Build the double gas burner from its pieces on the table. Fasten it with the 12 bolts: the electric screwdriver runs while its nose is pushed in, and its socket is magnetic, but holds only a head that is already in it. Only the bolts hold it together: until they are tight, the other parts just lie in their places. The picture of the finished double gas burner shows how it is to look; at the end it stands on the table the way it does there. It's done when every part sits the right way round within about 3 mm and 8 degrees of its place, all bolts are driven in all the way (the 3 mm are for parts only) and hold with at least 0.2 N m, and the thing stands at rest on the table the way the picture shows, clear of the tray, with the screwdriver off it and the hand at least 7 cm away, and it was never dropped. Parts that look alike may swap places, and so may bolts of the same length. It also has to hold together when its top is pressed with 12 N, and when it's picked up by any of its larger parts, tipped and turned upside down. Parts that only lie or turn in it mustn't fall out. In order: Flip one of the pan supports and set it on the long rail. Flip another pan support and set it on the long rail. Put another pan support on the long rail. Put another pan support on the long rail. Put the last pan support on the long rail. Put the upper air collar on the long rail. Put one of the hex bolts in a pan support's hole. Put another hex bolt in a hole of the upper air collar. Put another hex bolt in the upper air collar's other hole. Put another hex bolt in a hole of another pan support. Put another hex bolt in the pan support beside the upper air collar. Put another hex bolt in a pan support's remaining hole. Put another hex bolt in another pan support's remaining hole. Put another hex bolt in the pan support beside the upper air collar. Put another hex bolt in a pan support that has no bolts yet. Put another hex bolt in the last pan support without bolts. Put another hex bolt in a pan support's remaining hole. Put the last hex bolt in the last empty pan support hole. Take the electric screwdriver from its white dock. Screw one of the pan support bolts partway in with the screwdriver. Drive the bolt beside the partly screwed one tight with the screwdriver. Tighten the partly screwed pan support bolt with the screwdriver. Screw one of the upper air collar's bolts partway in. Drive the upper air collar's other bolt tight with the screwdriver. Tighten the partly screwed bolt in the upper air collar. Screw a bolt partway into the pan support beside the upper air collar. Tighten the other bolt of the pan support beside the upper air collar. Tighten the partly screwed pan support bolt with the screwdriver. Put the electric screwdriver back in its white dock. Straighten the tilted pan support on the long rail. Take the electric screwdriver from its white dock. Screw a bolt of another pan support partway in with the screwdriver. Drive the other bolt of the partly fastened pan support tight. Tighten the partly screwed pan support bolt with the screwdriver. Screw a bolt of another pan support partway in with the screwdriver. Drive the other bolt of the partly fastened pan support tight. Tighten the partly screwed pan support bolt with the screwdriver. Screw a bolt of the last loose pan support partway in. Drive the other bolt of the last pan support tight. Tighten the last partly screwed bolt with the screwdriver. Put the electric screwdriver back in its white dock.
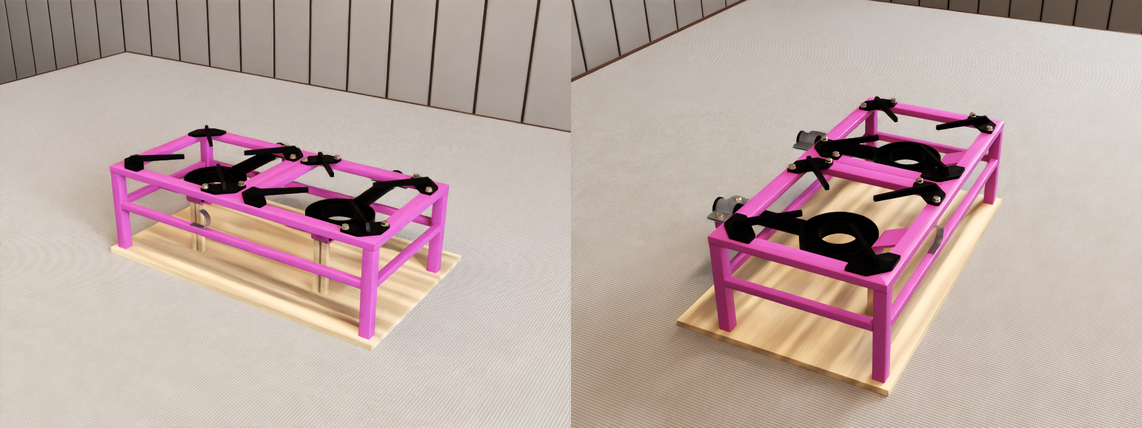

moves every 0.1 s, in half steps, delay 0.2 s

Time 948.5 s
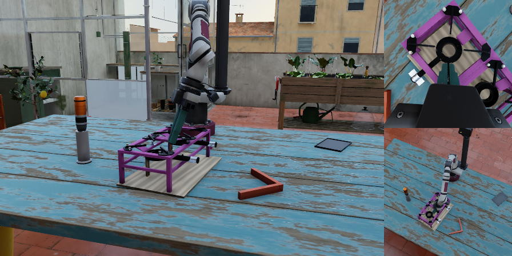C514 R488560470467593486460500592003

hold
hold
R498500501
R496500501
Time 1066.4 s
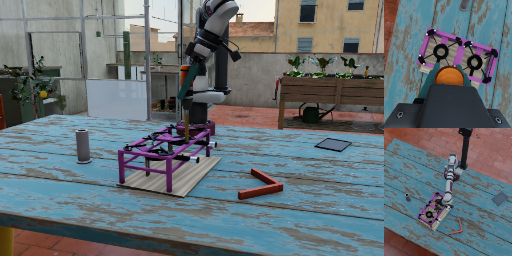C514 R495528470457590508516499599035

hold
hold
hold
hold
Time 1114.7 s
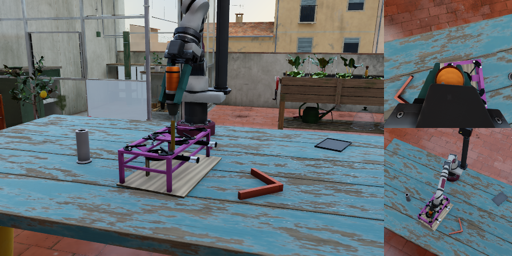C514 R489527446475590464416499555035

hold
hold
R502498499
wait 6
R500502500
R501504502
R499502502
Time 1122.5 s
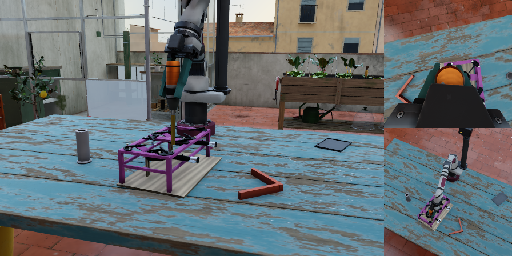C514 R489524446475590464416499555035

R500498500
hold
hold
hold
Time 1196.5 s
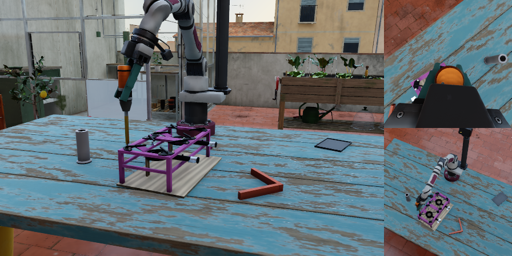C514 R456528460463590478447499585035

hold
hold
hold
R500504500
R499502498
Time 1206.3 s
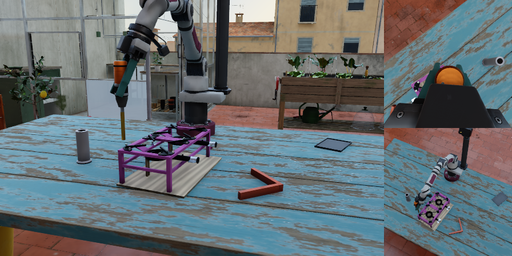C514 R454525459462590478447499585035

R499500496500474500500
R501500496500470500500
R503500497500468500500
R503500497499468498500
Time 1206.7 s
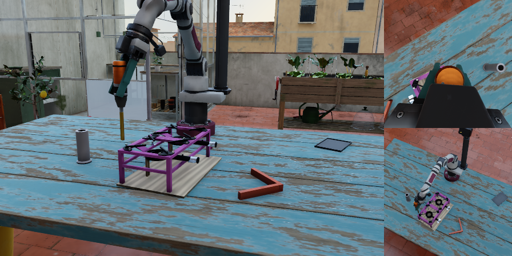C514 R453525458466590473436499577035

R501502498499470498500
R501500498500476500500
R501498498500482500500
R499498498500490500500
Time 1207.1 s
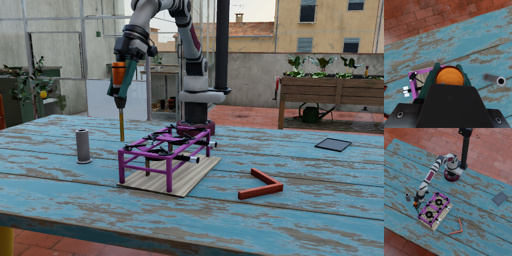C514 R454526457474590465420500560035

hold
hold
hold
hold
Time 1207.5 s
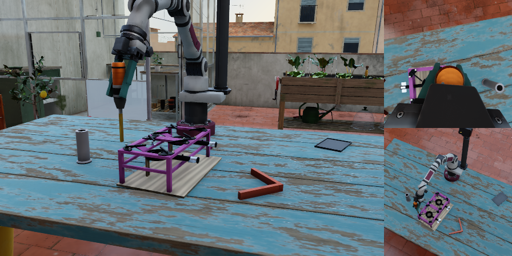C514 R454526457477590463415500553035

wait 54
R505500503
R510502505
R512502507
R512500505
R507500504
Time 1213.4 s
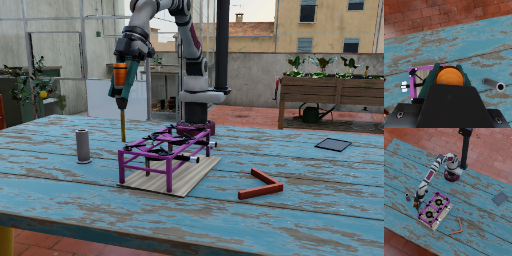C514 R455526458477590463415500553035

R503504503
hold
hold
hold
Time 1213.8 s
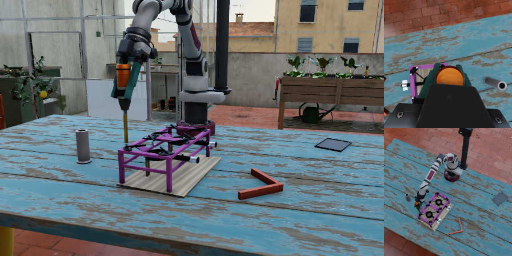C514 R457527459477590463415500553035

hold
hold
R498498501
R498498499
R498500499
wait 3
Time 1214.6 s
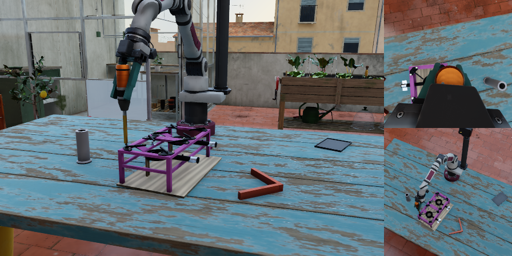C514 R456527458477590463415500553035

hold
hold
hold
R502496499
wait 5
R501500502
R501500504
hold
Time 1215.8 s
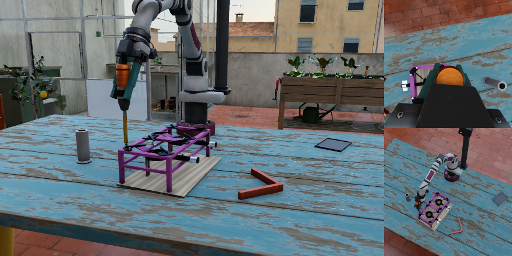C514 R456527458477590463415500553035

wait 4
R500498500
hold
R499498498
hold
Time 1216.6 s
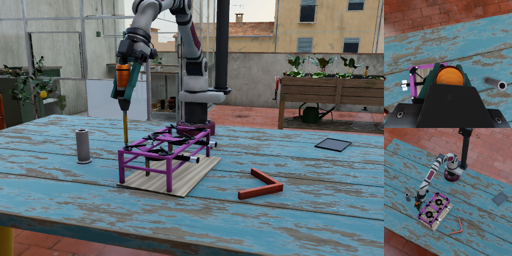C514 R456527459477590463415500553035

hold
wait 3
R501502502
R501504502
R502502501
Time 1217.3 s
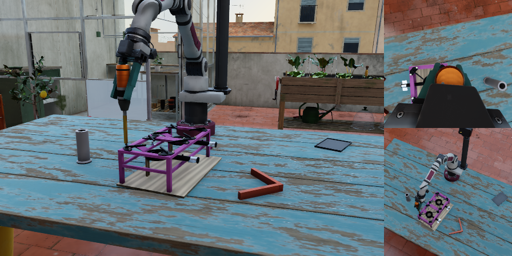C514 R456527458477590463415500553035

hold
R502500501
hold
hold
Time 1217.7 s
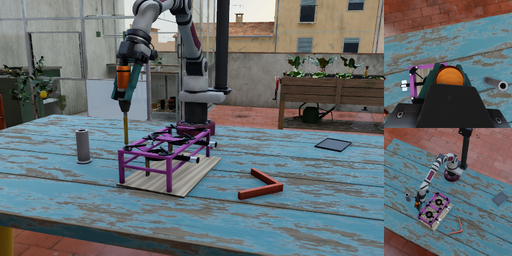C514 R457528459477590463415500553035

hold
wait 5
R500500500
R500504500
R500506500
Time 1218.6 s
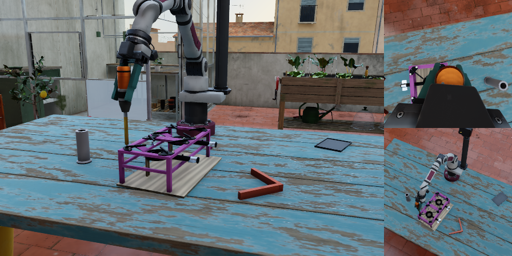C514 R457528459477590463415500553035

R500510500
R500510500
hold
hold
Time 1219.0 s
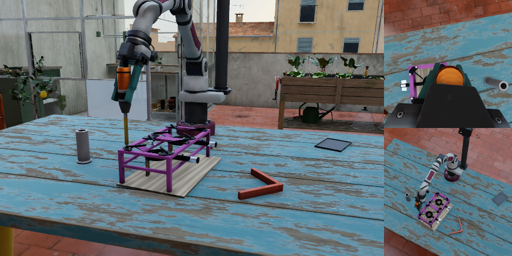C514 R457529459477590463415499553035

hold
hold
R499508498
R500508500
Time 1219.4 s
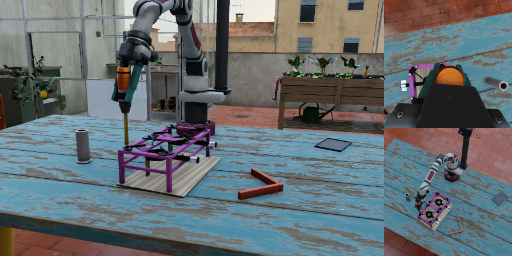C514 R457529459477590463415499553035

R500508500
hold
hold
R500506500
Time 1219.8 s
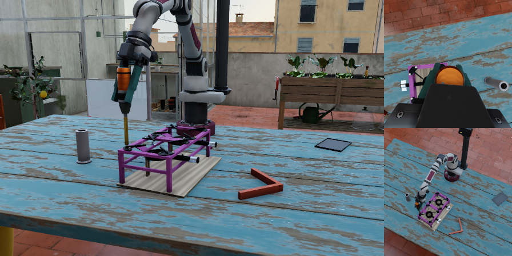C514 R457529459477590463415499553035

hold
R501506502
hold
hold
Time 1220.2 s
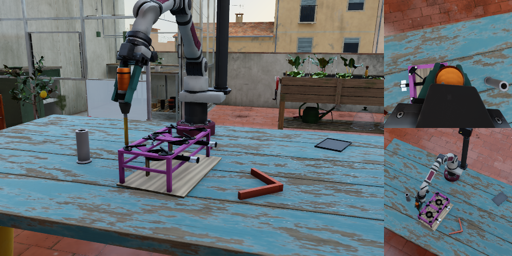C514 R457529459477590463415499553035

hold
hold
hold
R500508500
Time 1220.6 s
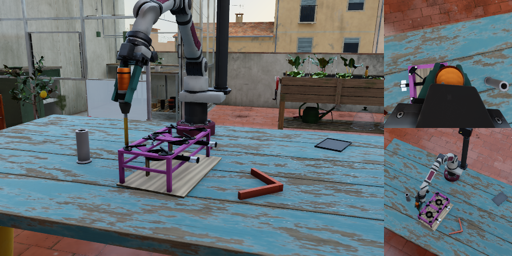C514 R457529459476590463415500553035

hold
R501508502
hold
hold
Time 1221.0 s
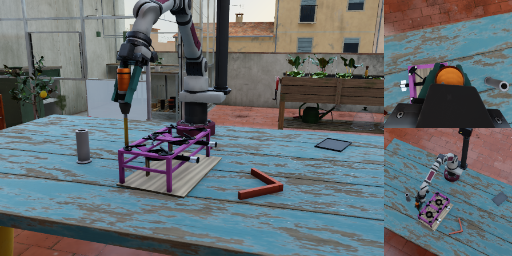C514 R457530459477590463415500553035

hold
R500508500
hold
hold
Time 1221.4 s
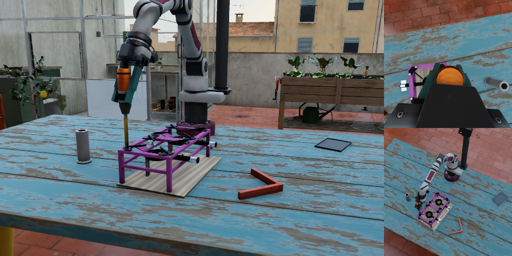C514 R457530459476590463415500553035

hold
hold
hold
hold
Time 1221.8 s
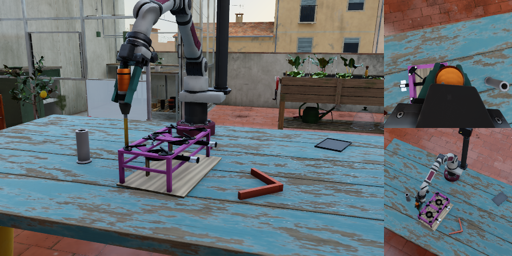C514 R457530459477590463415500553035

R499506502
hold
R498506501
hold
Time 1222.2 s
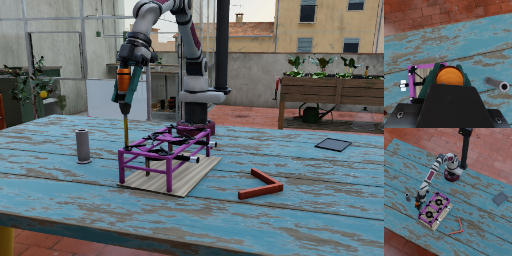C514 R457530459477590462414500552035

R499508502
R499504502
R499496502
R499492502
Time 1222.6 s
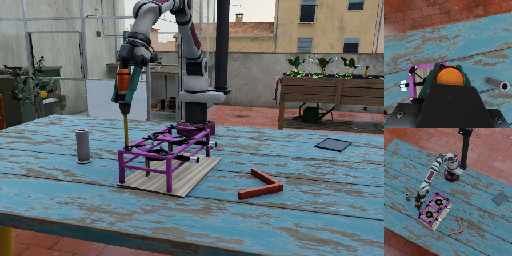C514 R457530459477590462415500553035

R499488502
R499478502
R500474500
R499478498
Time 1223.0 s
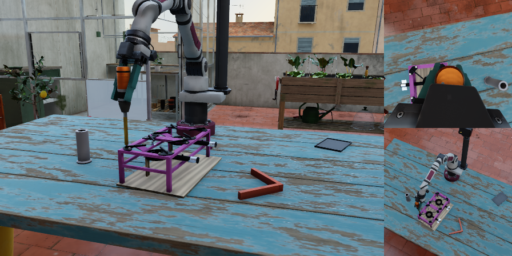C514 R456528459477590463415500553035

hold
R500496500
hold
hold
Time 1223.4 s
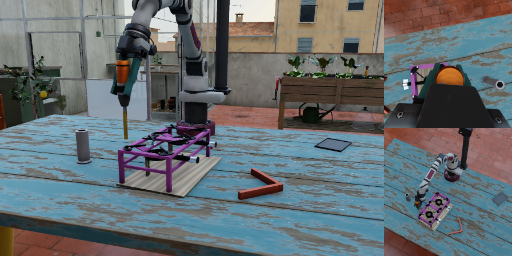C514 R456525459477590463415500553035

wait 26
R503498495
R511500480
R518502468
R515508465
R510512470
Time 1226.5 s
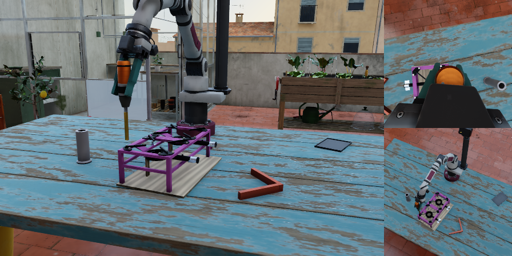C514 R458525456477590464415499553035

R506510484
R503506495
hold
R500498500
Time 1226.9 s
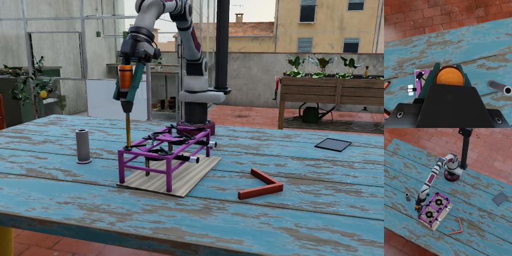C514 R460527451477590463415499553035

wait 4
R502500499
hold
hold
hold
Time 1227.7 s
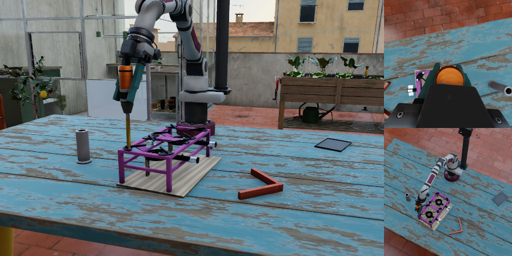C514 R460528451477590463415500553035

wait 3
R501502502
R502504501
R502506501
R500508500
R500512500
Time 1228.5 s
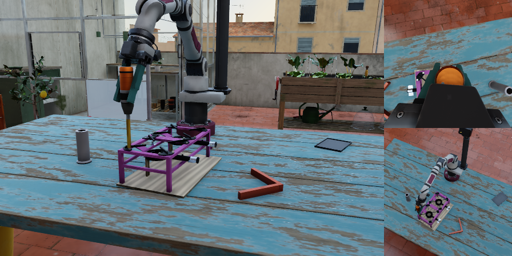C514 R460528451477590463415500553035

R500512500
R501510502
hold
hold
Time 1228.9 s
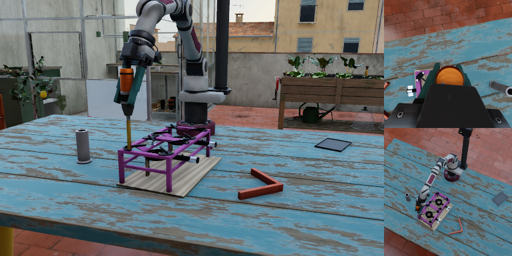C514 R460529451476590463415500553035

hold
R501508502
hold
R500508500
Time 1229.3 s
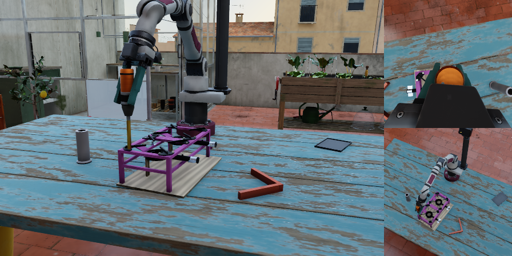C514 R460529451476590463415500553035

hold
hold
hold
R500508500
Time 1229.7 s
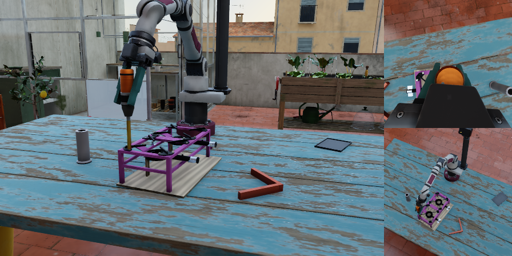C514 R460530451476590463415499553035

hold
hold
hold
hold
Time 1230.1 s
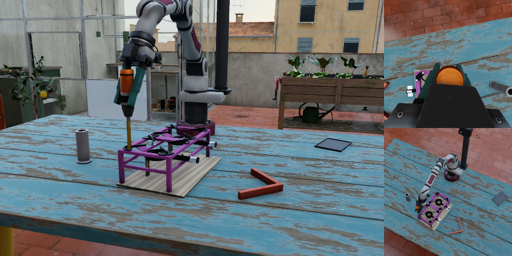C514 R460530451476590463415499553035

hold
R500508500
hold
hold
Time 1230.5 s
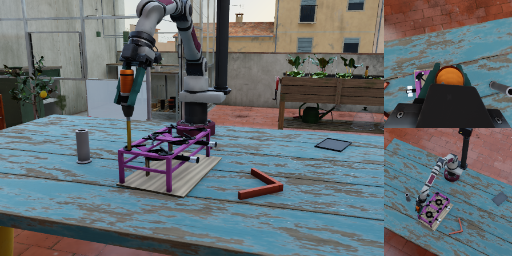C514 R460530451476590463415499553035

hold
hold
R499506502
hold
